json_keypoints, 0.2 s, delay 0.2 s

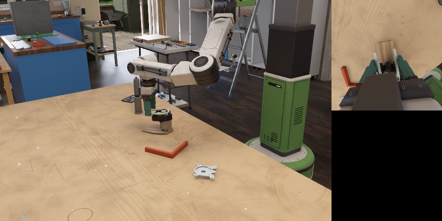R 659 -123 97, -1 0 -100, -70 -72 0, 61. Base. Camera 1287 1175 645, -45 -82 -36, -87 49 -4
{"arm": {"points": [660.0, -123.2, 216.5, 687.5, -94.0, 96.3, 630.6, -152.3, 96.7]}, "base": [0.0, 0.0, 0.000]}

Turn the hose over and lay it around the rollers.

{"arm": {"points": [657.3, -121.0, 212.6, 684.0, -97.3, 92.5, 633.9, -148.6, 92.7]}, "base": [0.0, -0.1, 0.000]}
